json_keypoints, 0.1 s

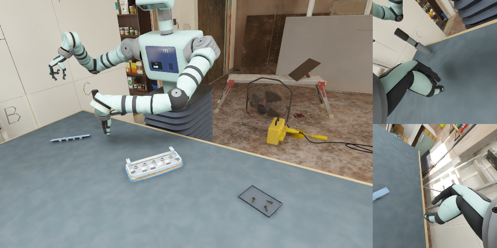R 402 -448 276, 0 0 -100, 76 -65 0, 15, tips 13 20 104, 13 59 105, 5 37 63. L 452 -85 72, 3 -5 -100, 51 86 -3, 10, tips 13 -28 105, 17 -51 105, 3 -51 105. Base. Camera 1030 722 549, -75 -49 -44, -53 85 -4
{"right": {"points": [402.0, -448.0, 395.9, 388.8, -436.4, 275.9, 415.3, -459.0, 275.8], "thumb": [12.8, 20.1, 104.4], "index": [13.0, 58.5, 105.1], "middle": [4.8, 36.5, 62.5]}, "left": {"points": [448.6, -78.8, 192.1, 460.2, -71.6, 71.9, 444.5, -97.8, 72.7], "thumb": [13.3, -27.8, 104.6], "index": [17.4, -50.9, 105.5], "middle": [3.0, -50.8, 105.3]}, "base": [0.0, 0.0, 0.000]}

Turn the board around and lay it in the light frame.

{"right": {"points": [402.0, -446.8, 396.4, 388.5, -435.3, 276.4, 415.0, -457.7, 276.3], "thumb": [12.1, 20.2, 104.4], "index": [13.0, 57.8, 105.1], "middle": [4.7, 36.6, 62.7]}, "left": {"points": [448.4, -77.4, 192.3, 460.1, -70.4, 72.1, 444.3, -96.7, 72.9], "thumb": [13.2, -27.8, 104.6], "index": [17.4, -51.0, 105.4], "middle": [3.0, -51.0, 105.4]}, "base": [-0.7, -31.7, -0.001]}
